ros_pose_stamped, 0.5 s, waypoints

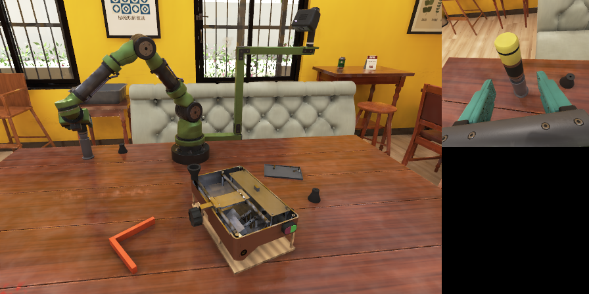R 24 -433 175, -80 -22 -56, -26 97 0, 66. Camera 1075 -6 535, -90 12 -42, 13 99 1
pose: {position: {x: 0.0235, y: -0.4329, z: 0.1751}, orientation: {x: 0.113, y: -0.875, z: 0.063, w: 0.467}}
gripper: {position: 0.0659}

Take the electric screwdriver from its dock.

pose: {position: {x: -0.0344, y: -0.4515, z: 0.1349}, orientation: {x: 0.113, y: -0.875, z: 0.063, w: 0.467}}
